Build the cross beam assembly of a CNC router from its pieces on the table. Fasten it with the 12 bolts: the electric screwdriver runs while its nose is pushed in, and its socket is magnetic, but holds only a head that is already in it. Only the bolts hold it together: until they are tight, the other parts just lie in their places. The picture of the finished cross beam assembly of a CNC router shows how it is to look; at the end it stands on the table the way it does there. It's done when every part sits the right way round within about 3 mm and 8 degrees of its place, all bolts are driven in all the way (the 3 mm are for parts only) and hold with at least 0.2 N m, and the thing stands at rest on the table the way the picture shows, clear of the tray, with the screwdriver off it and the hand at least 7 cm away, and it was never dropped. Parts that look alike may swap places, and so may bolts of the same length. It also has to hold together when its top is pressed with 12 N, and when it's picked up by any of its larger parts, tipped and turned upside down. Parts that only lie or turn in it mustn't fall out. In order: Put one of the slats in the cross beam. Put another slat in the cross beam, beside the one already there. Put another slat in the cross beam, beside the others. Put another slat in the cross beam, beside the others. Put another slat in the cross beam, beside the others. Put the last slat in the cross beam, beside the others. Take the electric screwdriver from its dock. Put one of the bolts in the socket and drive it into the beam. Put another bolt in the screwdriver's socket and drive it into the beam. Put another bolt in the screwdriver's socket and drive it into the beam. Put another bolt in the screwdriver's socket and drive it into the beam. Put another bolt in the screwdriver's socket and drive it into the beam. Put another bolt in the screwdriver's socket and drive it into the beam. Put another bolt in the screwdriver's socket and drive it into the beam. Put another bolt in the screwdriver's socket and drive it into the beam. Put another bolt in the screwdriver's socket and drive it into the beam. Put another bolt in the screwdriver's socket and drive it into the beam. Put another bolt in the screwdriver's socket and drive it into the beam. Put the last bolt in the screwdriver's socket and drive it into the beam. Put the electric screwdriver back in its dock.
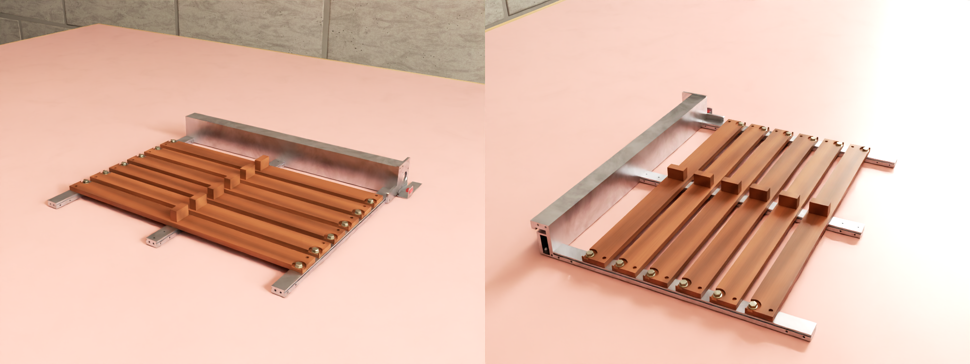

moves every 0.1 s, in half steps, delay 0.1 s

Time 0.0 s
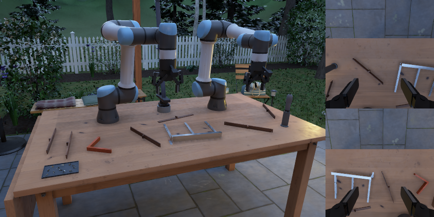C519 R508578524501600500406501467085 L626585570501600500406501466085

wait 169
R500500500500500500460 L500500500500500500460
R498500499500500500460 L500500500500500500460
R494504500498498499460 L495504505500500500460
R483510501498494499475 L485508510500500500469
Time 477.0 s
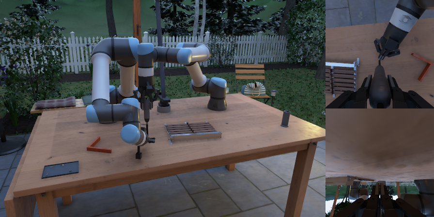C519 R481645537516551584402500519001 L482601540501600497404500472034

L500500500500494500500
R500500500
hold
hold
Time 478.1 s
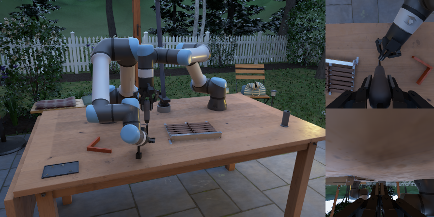C519 R481645537516551584402500519001 L482602540501600498405500468034

hold
L500500500
hold
hold
L500498500
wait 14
L498500499
L494500498
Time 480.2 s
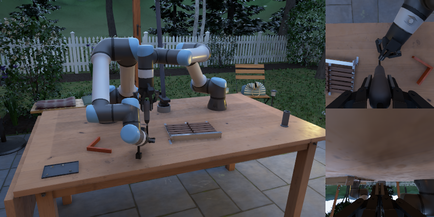C519 R481645537516552584402500519001 L482602540501600497405500468034

hold
L501500498
L503498497
L504498499
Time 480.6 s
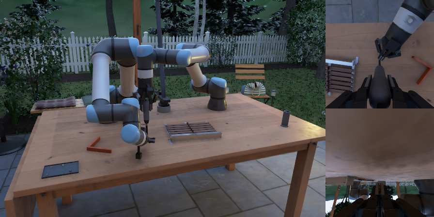C519 R481645537516552584402500519001 L482602540501600498405500468034

L503498503
L500500506
L497500503
L496500499
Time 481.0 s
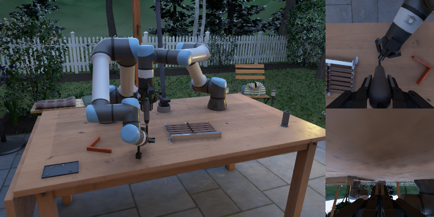C519 R481645537516551584402500519001 L482602540501600497405500468034

hold
L501498498
L501498498500488500500
L502498501500468500500
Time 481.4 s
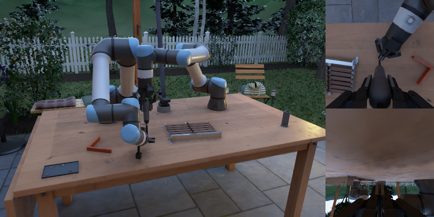C519 R481645537516552584402500519001 L482602540501600498406500467034

L501498502498480499500
L500498500498516499500
L499500498500540500500
L499500498500546500500
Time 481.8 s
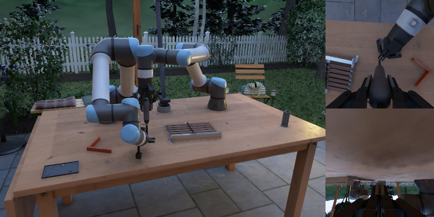C519 R482645537516552584402500519001 L482602540501600497406500465034

L500498500500526500500
L500496500498494499500
L500498500498476499500
L500498500500474500500
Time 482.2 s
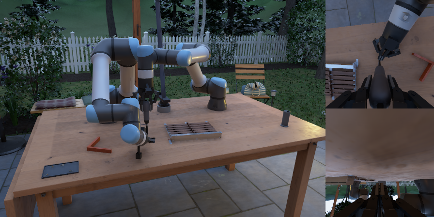C519 R482645537516551584402500519001 L482602540501600497403500475034

L500498500500484500500
L500498500500498500500
L500498500498504499500
hold
